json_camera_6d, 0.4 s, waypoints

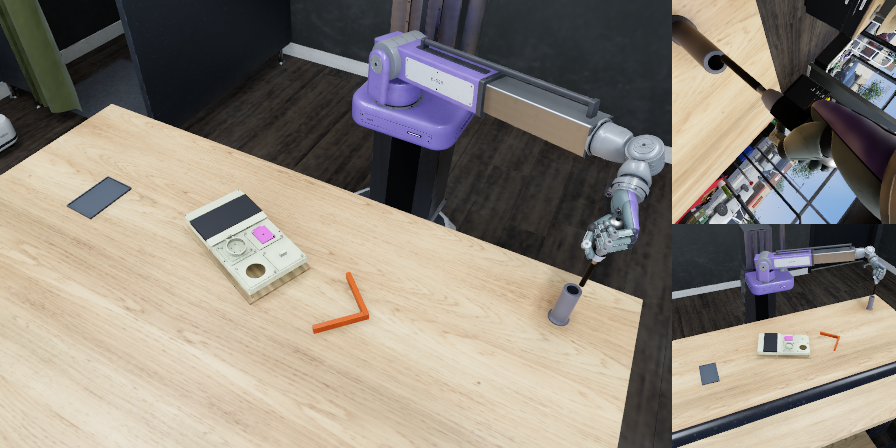R 477 45 1035, -92 40 -3, 39 85 -35, 0, tips 36 65 102, 19 31 74, 5 29 74, -8 26 70, -18 29 64. Base. Camera 1021, 1 -71 -71
{"arm": {"position": [0.477, 0.045, 1.035], "rotation": [0.118, 0.332, 0.936, 0.385, 0.853, -0.351], "gripper": 0.000, "thumb": [0.036, 0.065, 0.102], "index": [0.019, 0.031, 0.074], "middle": [0.005, 0.029, 0.074], "ring": [-0.008, 0.026, 0.070], "little": [-0.018, 0.029, 0.064]}, "base": [0.000, 0.000, 0.000]}

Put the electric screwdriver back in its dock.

{"arm": {"position": [0.461, 0.070, 1.057], "rotation": [0.121, 0.330, 0.936, 0.387, 0.853, -0.351], "gripper": 0.000, "thumb": [0.035, 0.068, 0.101], "index": [0.020, 0.032, 0.057], "middle": [0.005, 0.029, 0.074], "ring": [-0.008, 0.026, 0.068], "little": [-0.015, 0.030, 0.063]}, "base": [0.000, 0.000, 0.000]}
